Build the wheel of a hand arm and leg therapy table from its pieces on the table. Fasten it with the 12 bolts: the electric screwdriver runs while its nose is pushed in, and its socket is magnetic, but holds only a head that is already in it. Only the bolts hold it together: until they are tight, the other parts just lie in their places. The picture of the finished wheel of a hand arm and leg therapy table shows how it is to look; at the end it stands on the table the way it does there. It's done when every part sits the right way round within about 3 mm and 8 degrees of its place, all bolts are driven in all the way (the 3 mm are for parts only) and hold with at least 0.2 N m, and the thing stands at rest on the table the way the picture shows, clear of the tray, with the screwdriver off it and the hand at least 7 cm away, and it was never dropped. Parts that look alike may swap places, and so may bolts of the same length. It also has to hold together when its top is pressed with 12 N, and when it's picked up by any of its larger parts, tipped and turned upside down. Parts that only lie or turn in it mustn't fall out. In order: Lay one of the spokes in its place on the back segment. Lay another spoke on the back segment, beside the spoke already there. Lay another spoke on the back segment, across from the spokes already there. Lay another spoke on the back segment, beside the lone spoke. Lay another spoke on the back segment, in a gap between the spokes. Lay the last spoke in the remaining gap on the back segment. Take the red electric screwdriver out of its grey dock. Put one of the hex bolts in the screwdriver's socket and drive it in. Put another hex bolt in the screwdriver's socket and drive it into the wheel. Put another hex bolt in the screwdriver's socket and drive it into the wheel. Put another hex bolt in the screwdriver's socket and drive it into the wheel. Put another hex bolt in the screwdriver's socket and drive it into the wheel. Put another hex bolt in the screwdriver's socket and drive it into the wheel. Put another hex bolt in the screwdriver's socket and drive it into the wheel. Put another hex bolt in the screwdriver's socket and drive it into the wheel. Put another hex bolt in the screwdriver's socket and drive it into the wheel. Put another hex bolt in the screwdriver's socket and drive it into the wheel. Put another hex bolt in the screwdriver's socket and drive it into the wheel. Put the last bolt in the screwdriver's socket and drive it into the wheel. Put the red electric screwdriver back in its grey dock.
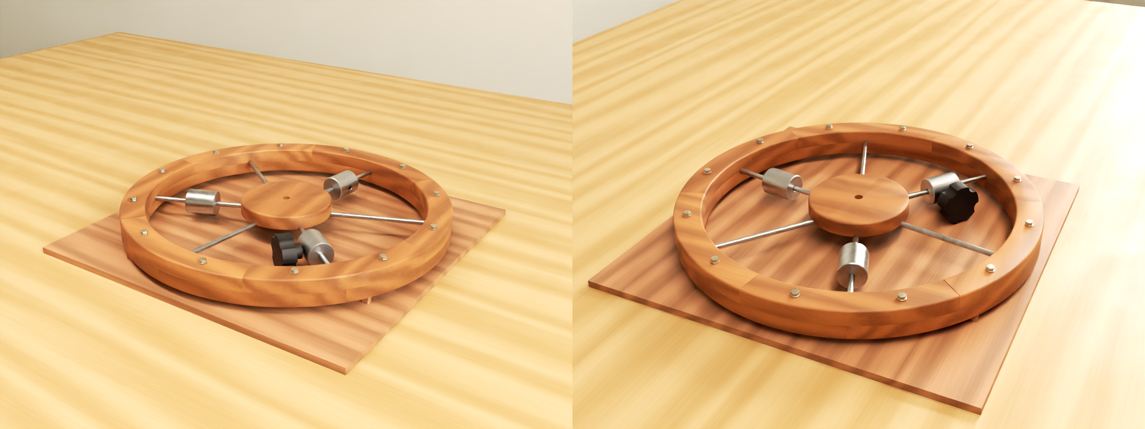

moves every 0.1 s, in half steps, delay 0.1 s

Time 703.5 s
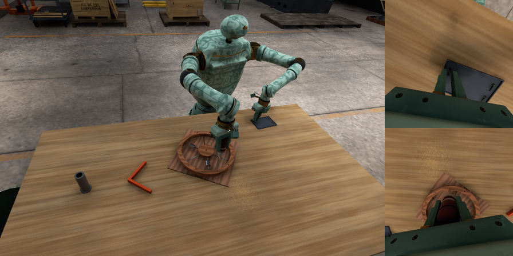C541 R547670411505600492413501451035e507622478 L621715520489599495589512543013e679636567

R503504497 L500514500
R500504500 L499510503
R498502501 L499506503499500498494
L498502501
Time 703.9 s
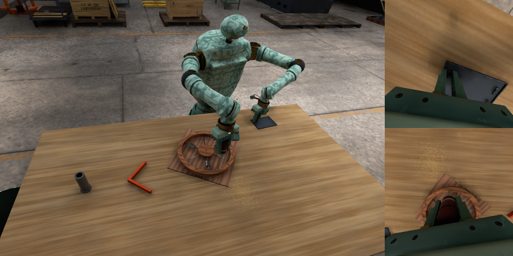C541 R547672410505600492413500451035e509623478 L621717520489599495589512543013e679638567

R498498501 L498502501500500500500
R497498503
hold
R499498503 L503500503
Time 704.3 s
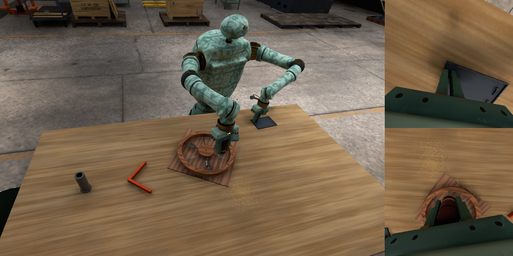C541 R547672410505599492413500451035e509624478 L621718519489599495589512543006e679638566

R501500502 L507498506
R501500502 L511498506
L509498505500500500504
L506498504
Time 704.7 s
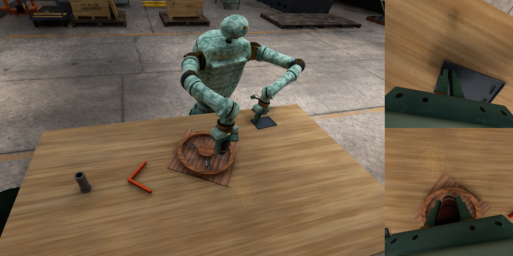C541 R547673410505600492413501451035e509624478 L623718520489599495589512543010e680638568

hold
hold
hold
L499494503
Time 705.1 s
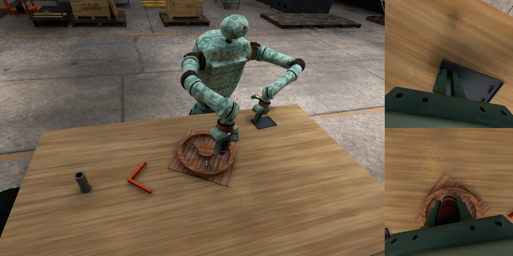C541 R547673410505600492413501451035e509624478 L623717520489599495589512543010e680638568

L499490503
L500488500
L499488498
hold
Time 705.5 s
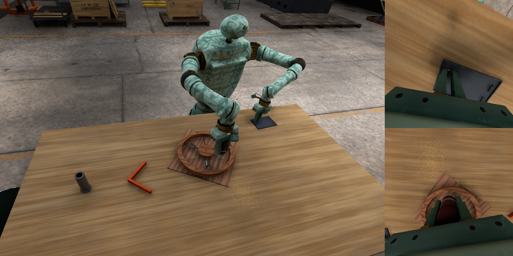C541 R547673410505600492413501451035e509624478 L623716520489599495589512543010e680637568

hold
hold
hold
hold
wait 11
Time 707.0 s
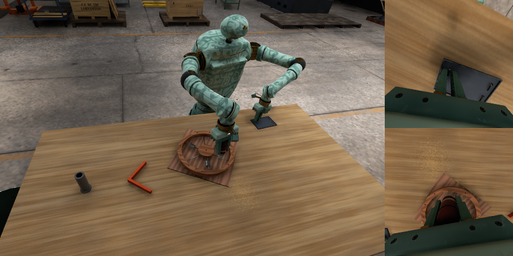C541 R547673410505600492413501451035e509624478 L623715520489599495589512543010e680637568

hold
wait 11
R499498503 L500500500501500497500
R499504503 L503502497503500492500
R498508501 L504504494505500487500
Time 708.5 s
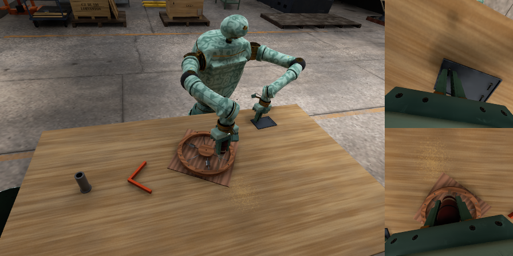C541 R547673410505599491413500451035e508624478 L623716520491600496590509543010e679636567

R500512500 L503506492506500484500
R501510502 L502508495506500489500
R502508504 L502508499
R501508502 L501508502
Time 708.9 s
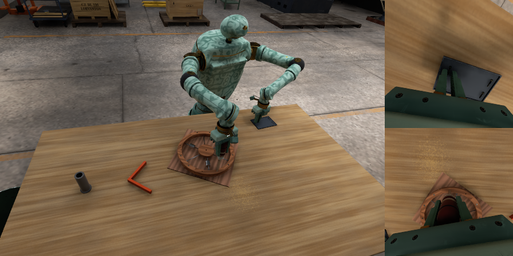C541 R547675410505599491413500451035e508625478 L624717518499600500590501544010e675635562

R504508500501500502500 L500506500
L500504500499500498489
R501504502498500501500
R497504503497500499500 L498502501
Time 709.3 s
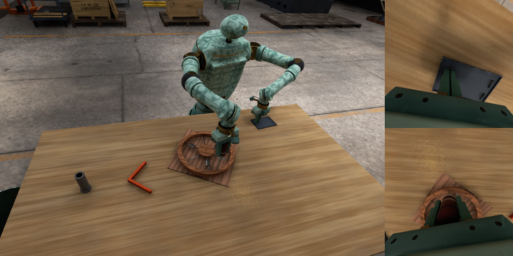C541 R548676410504600491413499451035e509626478 L624718518500600500590500544001e675635562

R495506502498500496500
R494506501498500496500
R495506498500500496500
R496506495503500497500
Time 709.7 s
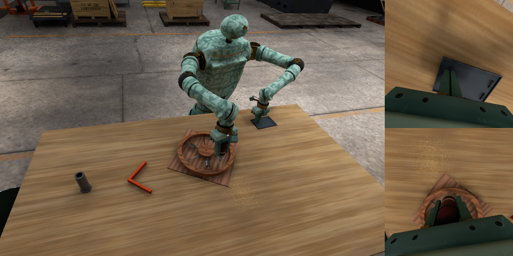C541 R547676411506599490413500451035e506626478 L624718518500600500590500544002e675635562

R498506495504500498500
R500506496504500500500
R503506497503500503500
R506506499500500504500
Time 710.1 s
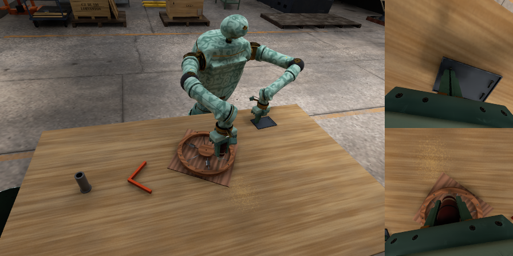C541 R547676410507600493413502451035e508626477 L624718518500600500590500544002e675635562

R505506502498500505500
R501506502
R496506502499500498500
R494506501498500496500
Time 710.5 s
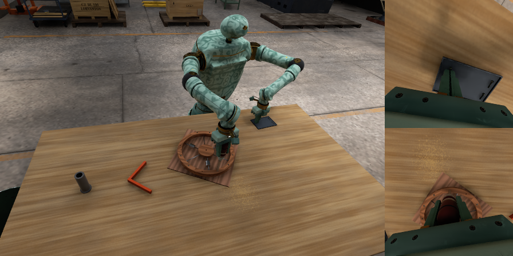C541 R548676410504600492413500451035e510626477 L624718518500600500590500544002e675635562

hold
hold
hold
hold
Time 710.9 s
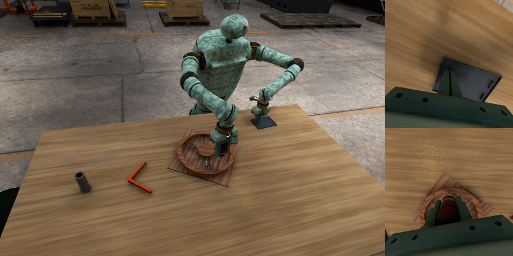C541 R547676410506599491413501451035e508626477 L624718518500600500590500544002e675635562

hold
hold
hold
L500496500
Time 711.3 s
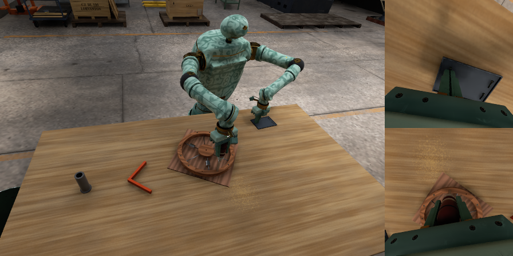C541 R547676410506599491413501451035e508626478 L624718518500600500590500544002e675635562

L499490498501498502500
L496482495498494505500
R498506501 L490476492496488511500
L480476485493476519500
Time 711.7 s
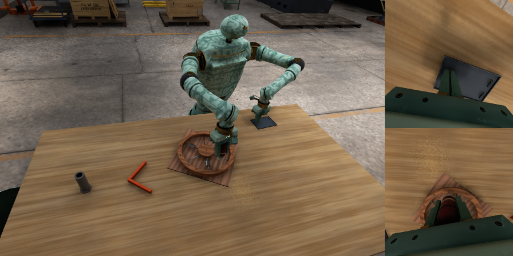C541 R547676410506599491413501451035e508626478 L623715517496600498588504548002e676635563

R499506498 L471478476491466528500
L466482469488460536500
R500506500 L463486466487456539500
L460488465489454543500
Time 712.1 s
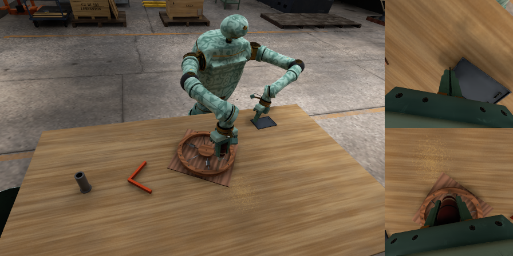C541 R547677410506599492413501451035e508626477 L617711512477597488571525566002e679639567

L458488466492454545500
L460488465496456548500
L462486465496458550500
L462484465499460551500
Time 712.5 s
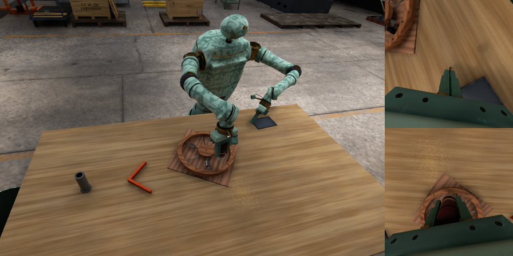C541 R547677410506599491413501451035e508626477 L608708504451582470528547584002e682655574

R499506498 L460484465502462552500
L461484467504466553500
L462484469508468556500
L463484466509470558500
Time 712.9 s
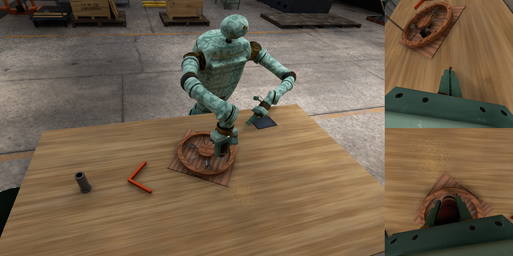C541 R547677410506600492413501451035e508626477 L599705496432560458486546588002e679668578

L465484466510474557500
L466484465513478558500
L466484465514482560500
R500508500 L468484468513486558500
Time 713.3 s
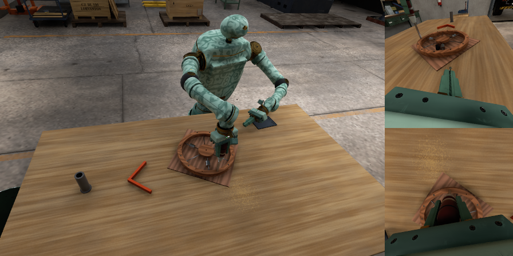C541 R547677410505600492413501451035e508626477 L592701489420532450455524586002e670683580

L472484471512488551500
L477486478510490542500
R497506499 L483490486506492528500
L490496493504496514500
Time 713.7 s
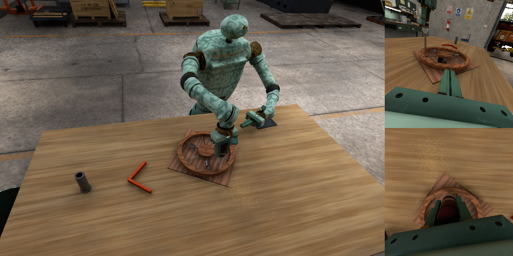C541 R547677410505599492413501451035e508626477 L587698484417510445445502583002e660693581

R498508501
hold
hold
hold
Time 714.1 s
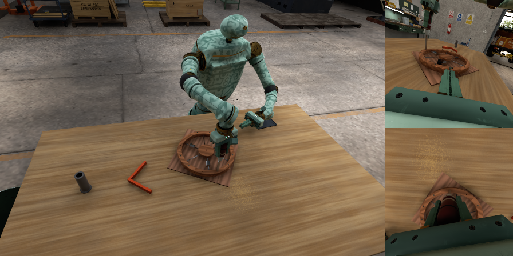C541 R547677410506599491413501451035e508626477 L587698484417509445445500583002e659693581

hold
hold
hold
hold
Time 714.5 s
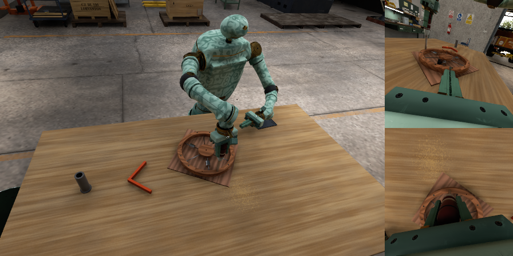C541 R547677410506599491413501451035e508627477 L587698484417509445445500583002e659693581

hold
R499508498
hold
hold
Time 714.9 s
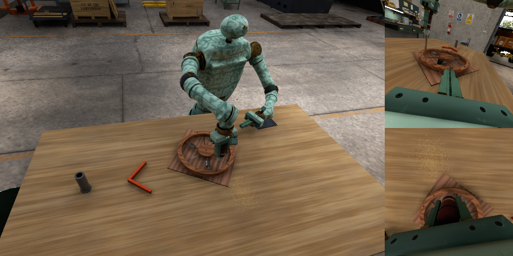C541 R547677410506599492413501451035e508627477 L587698484417509445445500583002e659693581

R500506500
hold
hold
hold
